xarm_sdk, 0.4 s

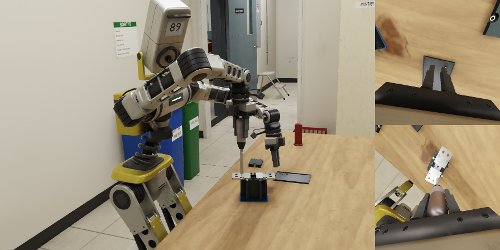R 355 31 263, 0 0 -100, 87 -49 0, 35. L 424 299 57, 14 -14 -98, 5 99 -13, 16. Base. Camera 789 -1313 667, -42 87 -25, 90 42 -6
right.set_servo_cartesian([355.0, 31.3, 263.4, -180.0, 0.2, 60.8])
right.set_gripper_position(269)
left.set_servo_cartesian([424.1, 299.1, 57.1, -172.2, 8.5, 178.3])
left.set_gripper_position(126)
base.move(0.0, 0.0, 0.0)

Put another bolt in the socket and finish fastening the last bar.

right.set_servo_cartesian([354.9, 31.3, 264.5, -180.1, 0.1, 60.8])
right.set_gripper_position(167)
left.set_servo_cartesian([444.7, 315.8, 34.5, -179.8, 13.9, 172.4])
